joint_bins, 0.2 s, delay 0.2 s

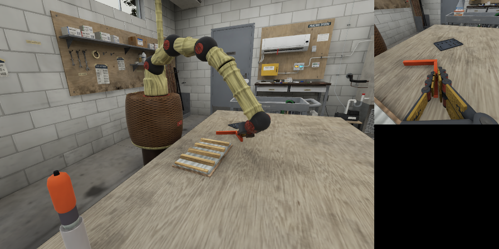R joints 19 64 26 53 39 87 25, 604 -14 797, -35 79 -50, 91 41 1, 6. Torso joints 261. Base. Camera 716 -966 1141, -41 86 -29, 91 42 -3

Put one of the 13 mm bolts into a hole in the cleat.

128 124 129 130 127 127 128 7 128 128 128 128
